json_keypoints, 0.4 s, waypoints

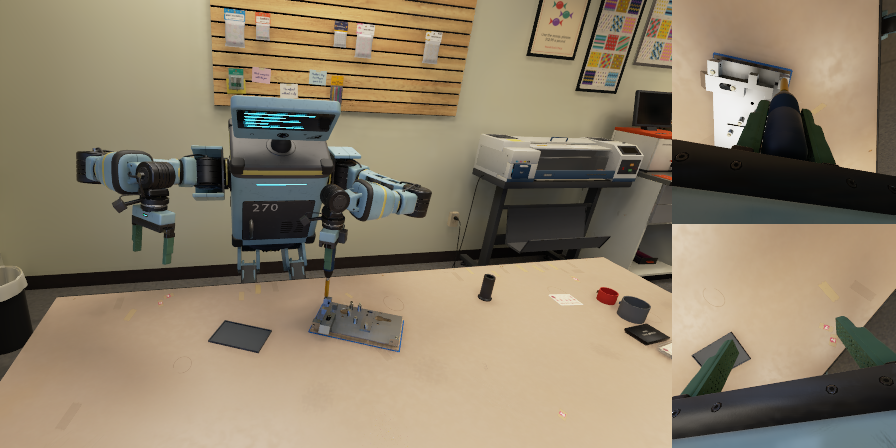R 453 -382 232, 13 -12 -98, -71 -70 0, 110. L 441 113 164, 0 0 -100, -87 50 0, 34. Base. Camera 1467 -184 731, -89 27 -38, 26 96 7
{"right": {"points": [438.1, -367.1, 349.9, 499.3, -336.1, 231.9, 406.9, -427.6, 231.6]}, "left": {"points": [441.0, 113.8, 284.4, 417.8, 126.5, 164.3, 464.4, 99.9, 164.5]}, "base": [0.0, 0.0, 0.000]}

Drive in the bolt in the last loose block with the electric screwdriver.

{"right": {"points": [438.5, -367.1, 349.7, 499.6, -336.1, 231.7, 407.3, -427.7, 231.5]}, "left": {"points": [441.3, 113.7, 278.3, 432.9, 117.9, 158.3, 450.3, 107.9, 158.4]}}
